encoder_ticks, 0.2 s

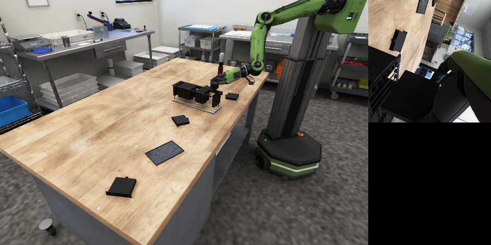R joints -42 72 72 -70 53, 127 -799 187, -72 -63 -30, 66 -75 -1, 50, tips 15 1 125, 16 86 126, 6 45 63, -10 43 55. Torso joints 776. Base. Camera 1143 -1245 606, -82 21 -54, 25 97 0
1570,2871,2870,1248,2654,50,15,1,125,16,86,126,6,45,63,-10,43,55,776,0,0,2048

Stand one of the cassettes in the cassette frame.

1569,2871,2871,1248,2654,35,15,30,124,17,58,123,6,45,64,-10,42,56,776,0,0,2048
